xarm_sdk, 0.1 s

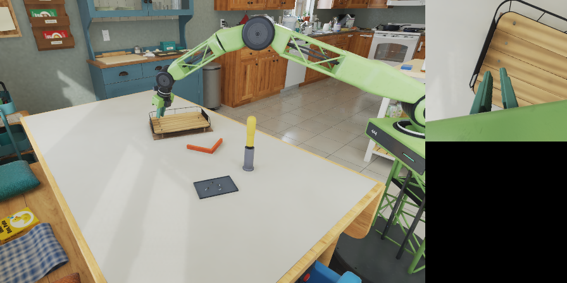R 1134 -392 82, 27 -23 -94, -61 -79 2, 16. Base. Camera 902 886 600, -3 -88 -47, -100 4 -1
arm.set_servo_cartesian([1134.1, -392.4, 82.2, 179.1, -20.7, -37.2])
arm.set_gripper_position(132)
base.move(0.0, 0.0, 0.0)

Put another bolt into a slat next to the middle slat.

arm.set_servo_cartesian([1112.0, -353.1, 92.5, 177.8, -18.7, -30.6])
